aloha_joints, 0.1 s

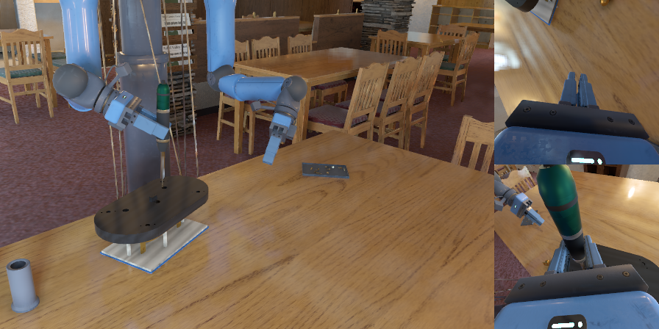R joints 12 2 110 60 -90 116, 515 -110 250, 37 80 -47, 91 -42 0, 30. L joints 19 -6 106 36 -90 39, 456 205 108, 33 -52 -79, -71 41 -57, 9. Torso joints 724. Base. Camera 1478 -372 573, -83 41 -38, 43 90 3
[0.327, -0.101, 1.852, 0.626, -1.567, 0.688, 0.10, 0.206, 0.043, 1.919, 1.041, -1.563, 2.025, 0.32, 0.724, 0.000, 0.000, 0.000]

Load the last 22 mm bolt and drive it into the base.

[0.396, -0.122, 1.904, 0.471, -1.603, 0.528, 0.10, 0.206, 0.041, 1.922, 1.041, -1.562, 2.025, 0.00, 0.725, 0.000, 0.000, 0.000]
